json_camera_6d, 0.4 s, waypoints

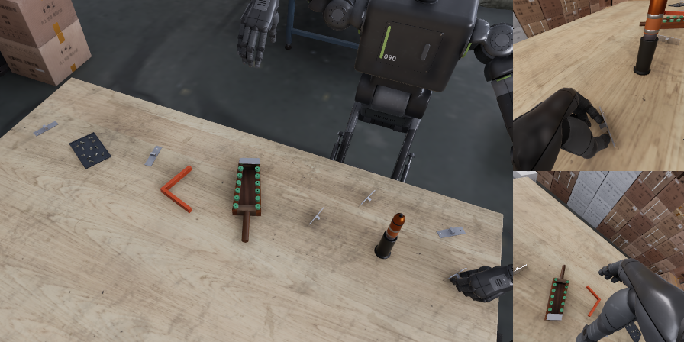R 20 -312 1049, -1 64 77, -40 71 -58, 96, tips 15 -12 123, 21 106 124, 4 106 125, -13 107 122, -28 104 102. L 570 300 1140, -24 21 95, 88 -36 31, 9, tips 15 -29 124, 15 -64 125, 6 -44 75, -10 -40 66, -22 -39 60. Base. Camera 1083, 1 -64 -77
{"right": {"position": [0.020, -0.312, 1.049], "rotation": [0.916, 0.313, -0.251, -0.401, 0.706, -0.584], "gripper": 0.096, "thumb": [0.015, -0.012, 0.123], "index": [0.021, 0.106, 0.124], "middle": [0.004, 0.106, 0.125], "ring": [-0.013, 0.107, 0.122], "little": [-0.028, 0.104, 0.102]}, "left": {"position": [0.570, 0.300, 1.140], "rotation": [-0.404, -0.910, 0.096, 0.882, -0.359, 0.305], "gripper": 0.009, "thumb": [0.015, -0.029, 0.124], "index": [0.015, -0.064, 0.125], "middle": [0.006, -0.044, 0.075], "ring": [-0.010, -0.040, 0.066], "little": [-0.022, -0.039, 0.060]}, "base": [0.000, 0.000, 0.000]}

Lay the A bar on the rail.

{"right": {"position": [0.020, -0.312, 1.049], "rotation": [0.916, 0.313, -0.251, -0.401, 0.706, -0.583], "gripper": 0.096, "thumb": [0.015, -0.012, 0.123], "index": [0.021, 0.106, 0.124], "middle": [0.004, 0.106, 0.125], "ring": [-0.013, 0.107, 0.122], "little": [-0.028, 0.104, 0.102]}, "left": {"position": [0.570, 0.300, 1.140], "rotation": [-0.404, -0.910, 0.096, 0.882, -0.360, 0.305], "gripper": 0.001, "thumb": [0.015, -0.036, 0.124], "index": [0.015, -0.059, 0.125], "middle": [0.006, -0.043, 0.075], "ring": [-0.010, -0.040, 0.066], "little": [-0.021, -0.040, 0.060]}, "base": [0.000, 0.000, 0.000]}
